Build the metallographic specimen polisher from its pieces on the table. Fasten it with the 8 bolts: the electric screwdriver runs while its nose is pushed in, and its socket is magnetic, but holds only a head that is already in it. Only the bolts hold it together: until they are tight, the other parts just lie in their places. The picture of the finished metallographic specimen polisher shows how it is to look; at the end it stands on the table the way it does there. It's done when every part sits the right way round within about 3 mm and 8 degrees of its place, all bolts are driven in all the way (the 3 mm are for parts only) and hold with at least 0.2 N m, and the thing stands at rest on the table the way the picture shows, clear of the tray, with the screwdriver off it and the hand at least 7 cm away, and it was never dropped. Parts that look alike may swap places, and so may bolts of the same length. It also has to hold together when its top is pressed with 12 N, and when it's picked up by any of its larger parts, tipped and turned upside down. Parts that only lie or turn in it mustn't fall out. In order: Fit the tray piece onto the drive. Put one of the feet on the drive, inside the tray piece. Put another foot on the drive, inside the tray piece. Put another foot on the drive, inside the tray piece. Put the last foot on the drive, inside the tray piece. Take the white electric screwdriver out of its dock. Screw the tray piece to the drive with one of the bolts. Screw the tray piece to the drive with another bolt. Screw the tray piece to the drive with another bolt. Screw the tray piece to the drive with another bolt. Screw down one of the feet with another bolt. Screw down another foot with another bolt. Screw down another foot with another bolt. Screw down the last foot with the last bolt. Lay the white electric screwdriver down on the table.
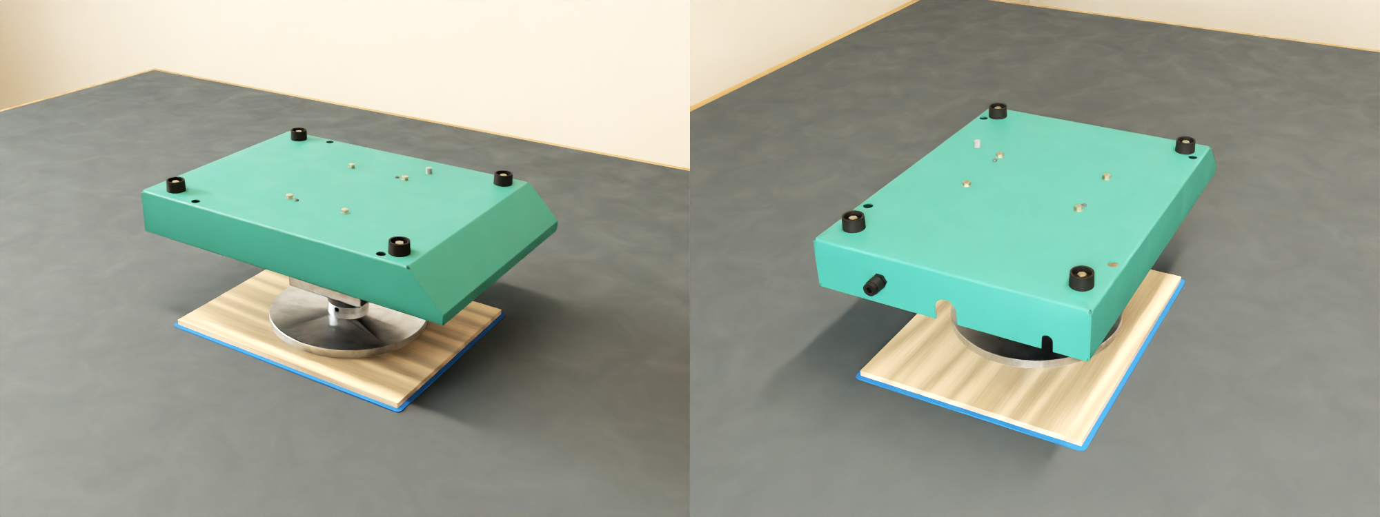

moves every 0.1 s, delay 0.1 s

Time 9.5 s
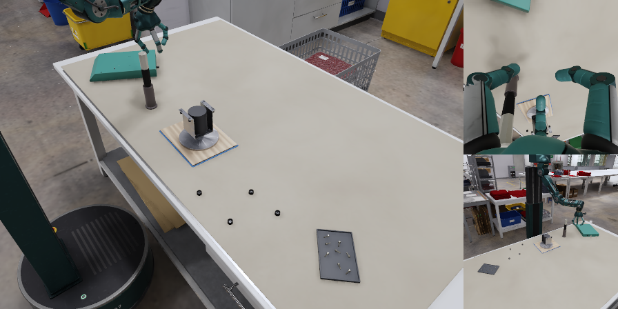C542 R424656582521598503597480487059t500454652i529517640m471517640e393596523

R458478519501518504500t500511486i492495498m508495498
R458476518501518504500t500511490i495497499m505497499
R458476518501518505500t500509495i495497500m505497500
R458478517501517505500t500507498i496498500m504498500
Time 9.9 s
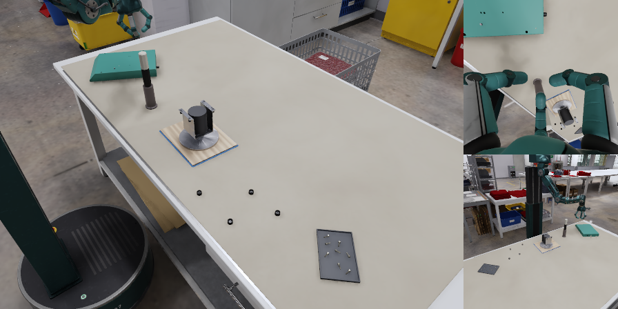C542 R406646590516599499591485461035t500470638i520512636m480512636e385598525

R458478517501517505500t500505499i496498500m504498500
R459478517501518505500t500504500
R460478517502518505500t500506500
R461478516502517505500t500505500
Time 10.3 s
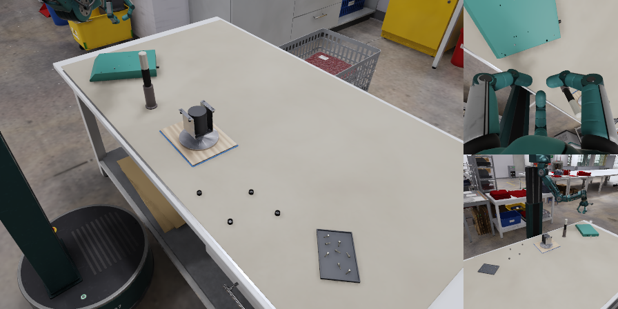C542 R387636598508600498578492438024t500476637i516509636m484509636e378598528

R466481514502514505500t500500499i499499499m501499499
R473485513502511504500t500503498i494496497m506496497
R482490509501507503500t500507496i489494493m511494493
R489493505501504502500t500509495i488493492m512493492
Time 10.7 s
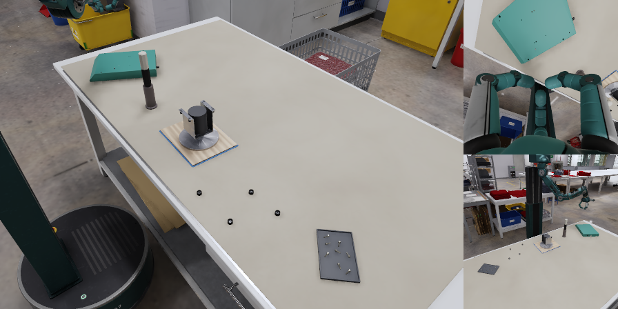C542 R373629604501600500565499424016t500481635i513507635m487507635e372597531

R495497502t500499502i505503503m495503503
R499499500500501501500
hold
R501500500500500500500
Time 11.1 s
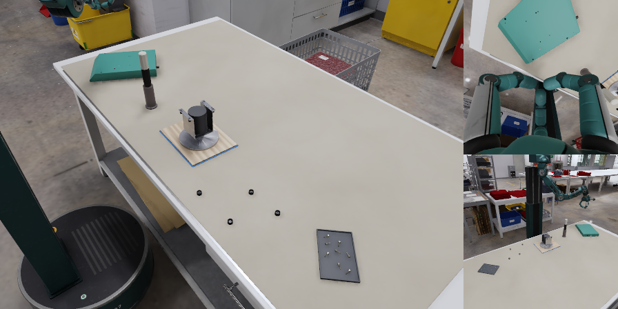C542 R371627605499600500562500422016t500482636i514508635m486508635e371596532

hold
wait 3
R500501499
R500505499
R500509500e500510500
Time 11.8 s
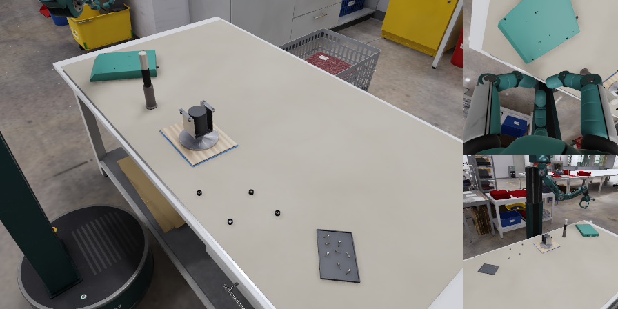C542 R371627605500600500562500422020t500481636i516509636m484509636e371596532

R500514500e500516501
R500518500e500521501
R500522501e500523501
R500527500e500527501
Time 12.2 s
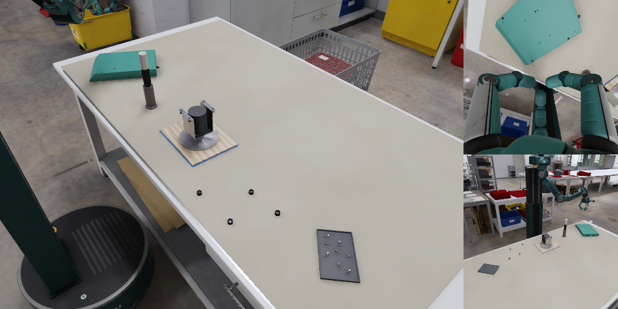C542 R371634605500600500562500422020t500481636i516509636m484509636e371602532

R500530500e500531501
R500532500e500536501
R500534500e500540502
R500536500e501545504
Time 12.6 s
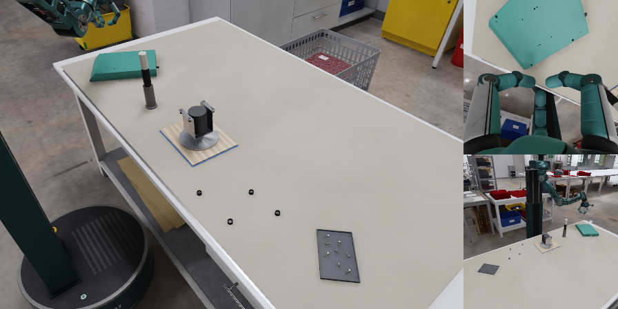C542 R371647605500600500562500422020t500481636i516509636m484509636e371613531

R500537500e501550506
R500536500e501554508
R500535500e502557510
R500533501e502560512
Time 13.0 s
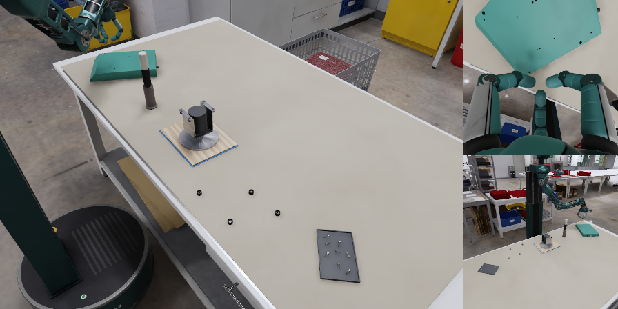C542 R371663605500600500562500422020t500481636i516509636m484509636e370625529

R500530501e503562513
R500527501e503562514
R501524501e503561515
R501520500e503558516
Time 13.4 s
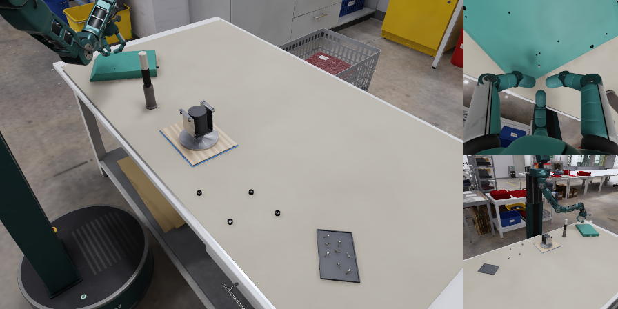C542 R371676605500600501562501422020t500481636i516509636m484509636e370636528

R500515500e503554516
R500510501e503547516
R500505501e503539515
Re503530513
